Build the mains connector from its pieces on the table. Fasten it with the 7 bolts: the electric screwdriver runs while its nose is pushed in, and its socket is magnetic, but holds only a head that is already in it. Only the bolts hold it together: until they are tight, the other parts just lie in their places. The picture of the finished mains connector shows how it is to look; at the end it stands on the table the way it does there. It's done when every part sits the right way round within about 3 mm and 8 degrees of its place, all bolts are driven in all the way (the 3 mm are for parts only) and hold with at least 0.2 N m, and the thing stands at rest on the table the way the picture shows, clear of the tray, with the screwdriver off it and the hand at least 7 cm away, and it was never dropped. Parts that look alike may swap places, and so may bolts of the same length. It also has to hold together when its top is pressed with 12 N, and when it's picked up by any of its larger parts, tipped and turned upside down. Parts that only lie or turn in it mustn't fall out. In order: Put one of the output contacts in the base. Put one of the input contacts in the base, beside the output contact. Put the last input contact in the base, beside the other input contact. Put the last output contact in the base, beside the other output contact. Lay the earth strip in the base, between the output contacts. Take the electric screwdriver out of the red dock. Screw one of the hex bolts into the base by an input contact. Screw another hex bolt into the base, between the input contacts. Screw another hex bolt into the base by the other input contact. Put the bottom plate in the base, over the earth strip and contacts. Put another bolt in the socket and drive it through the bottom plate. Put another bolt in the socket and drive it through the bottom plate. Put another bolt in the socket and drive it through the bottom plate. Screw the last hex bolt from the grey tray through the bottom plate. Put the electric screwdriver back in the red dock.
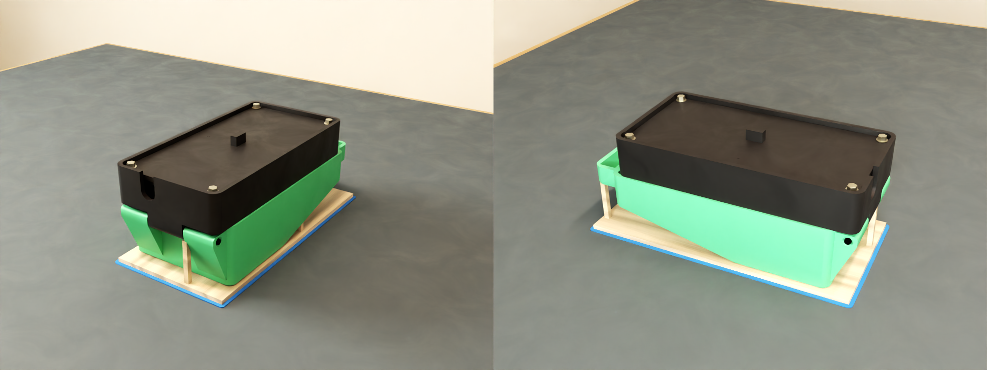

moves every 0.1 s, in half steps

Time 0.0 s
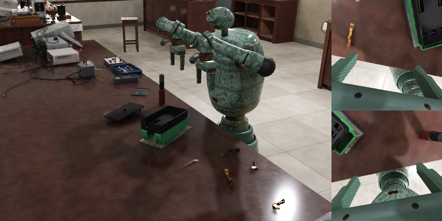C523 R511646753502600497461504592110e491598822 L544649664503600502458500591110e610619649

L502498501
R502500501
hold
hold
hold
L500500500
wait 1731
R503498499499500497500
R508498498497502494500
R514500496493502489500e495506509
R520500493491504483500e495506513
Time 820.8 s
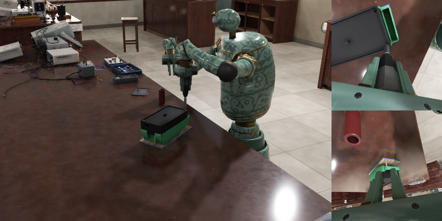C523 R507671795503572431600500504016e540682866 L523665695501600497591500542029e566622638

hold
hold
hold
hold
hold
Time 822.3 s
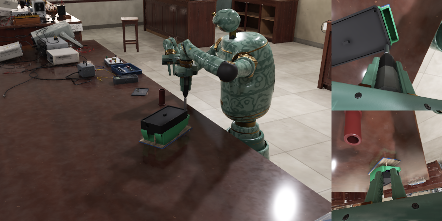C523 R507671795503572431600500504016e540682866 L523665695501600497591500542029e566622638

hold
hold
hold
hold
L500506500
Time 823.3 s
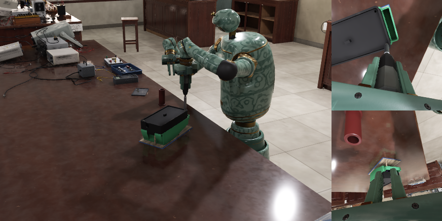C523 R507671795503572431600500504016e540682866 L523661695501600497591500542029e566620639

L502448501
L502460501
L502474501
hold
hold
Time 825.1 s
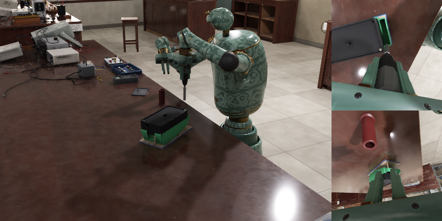C523 R496671804510572431599500514016e525682876 L522652706502600497586500551029e570615654

B515451533
B513458528
B509470520
B504485510
hold
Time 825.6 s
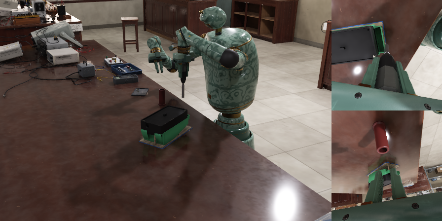C523 R488671810515572432598500522016e508682885 L521652714502600497582500557029e573615668

hold
hold
hold
hold
hold
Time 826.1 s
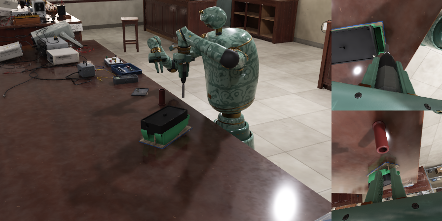C523 R488671810515572432598500522016e508682885 L521652714502600497582500557029e573615668

hold
hold
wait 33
R502500501501502498500
R497502505504508493500
R491504511508516486500
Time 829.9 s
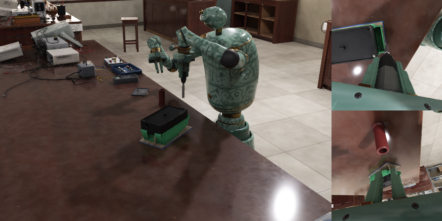C523 R487671810515573433598496517016e508681886 L521652714502600497582500557029e573615668

R485510519514532476500
R481516526519544467500
R478520531522550462500
R477520533523556460500
R475520532525558461500
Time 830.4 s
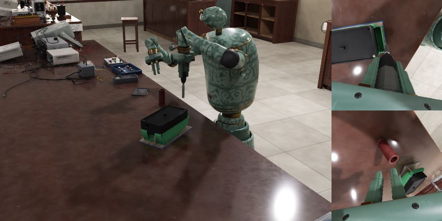C523 R483675816513580441592468476016e508674895 L521652714502600497582500557029e573615668

R475520532524558463500
R475520532523560465500e499474522
R475520532523560465500
R475520532523562467500
R475518532522562469500
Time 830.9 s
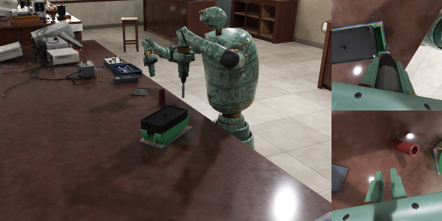C523 R476680824511588454543454422016e508666901 L521652714502600497582500557029e573615668

R475518532522564469500
R475520532521564471500
R475520532520566472500
R477518533519566474493
R477518533520566477500
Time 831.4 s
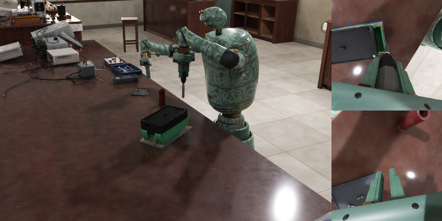C523 R468685831511593465477469408007e507659904 L521652714502600497582500557029e573615668

R475520532520566477500
R475520532519566479500
R475520532520568481500
R475520532519570483500
R477520533518570485500
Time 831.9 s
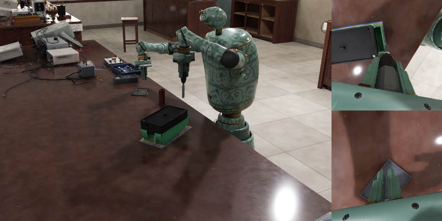C523 R461691838510596475426491433007e506654905 L521652714502600497582500557029e573615668

R477518533517570487500
R475518532517572487500
R474520533518572489500
R475520532517570491500
R477518533516570493500
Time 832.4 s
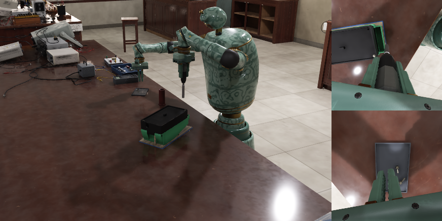C523 R452697847508599485400508501007e505652905 L521652714502600497582500557029e573615668

R474518533515572495500
R474518533514574496500
R475518532514572496500
R476520530513568498500
R477522528513564501500
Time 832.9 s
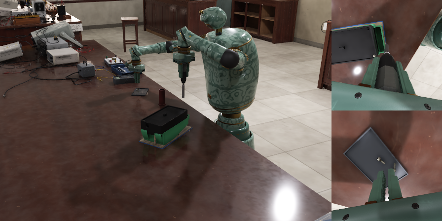C523 R444703857505600494423507563007e503650903 L521652714502600497582500557029e573615668

R484526521511548501500
R490528513506530501500
R496526507502516501500
R501518503
R502508501
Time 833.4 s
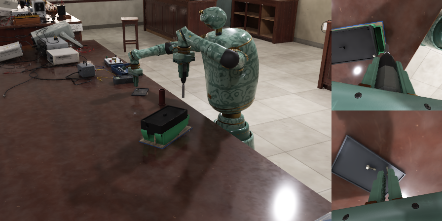C523 R441709860504600497438504578007e503652902 L521652714502600497582500557029e573615668

hold
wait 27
R502500501
R502504501
R500510500
R500518500500498500500
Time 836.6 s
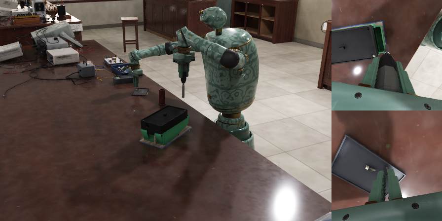C523 R441711860503600497437504578007e503653902 L521652714502600497582500557029e573615668

R500524500
R502522501500498500500
R502516501
R505510503
R507504504
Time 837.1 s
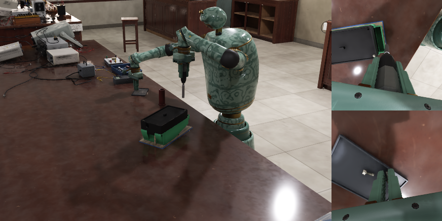C523 R442716860504600497436504577007e503655901 L521652714502600497582500557029e573615668

R508500507
R509498508
R511498509
R510500510
R510500510
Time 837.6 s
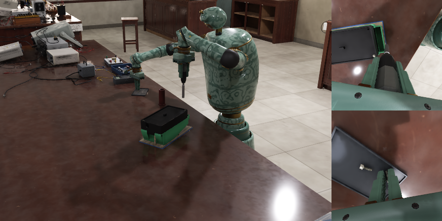C523 R444716862503600497437504577007e505655904 L521652714502600497582500557029e573615668

R509500508
hold
R502502501
R500504500
R500506500
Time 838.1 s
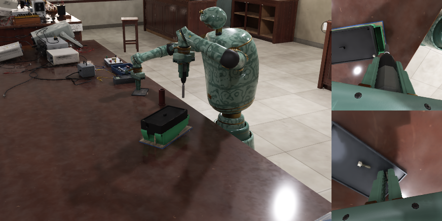C523 R445717863504600497436504577007e506655905 L521652714502600497582500557029e573615668

R500504500
hold
hold
R500500500500500500493
hold
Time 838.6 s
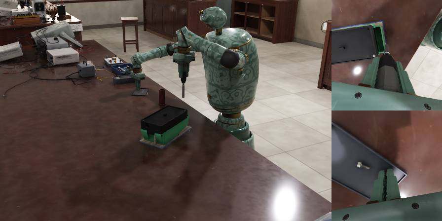C523 R445717863504600497436504577004e506655905 L521652714502600497582500557029e573615668

hold
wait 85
R500498500 L499498502
R500490500 L493498508503498502500
R502478497500502500500 L485500514506496506500
R505468480497510498500 L473502524509494508500
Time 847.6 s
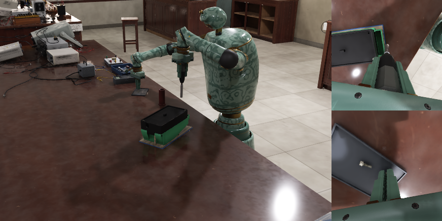C523 R445714862504600497438505578004e505654905 L518653716499600500581501559029e572615668

R508464458492520493500 L462504531513494510500
R511466433489532487500 L454504536515492511500
R513472413487540483500 L453504538515490511500
R514476402488546481500 L453504538516490512500
R516478399489548480500 L453504538516492512500
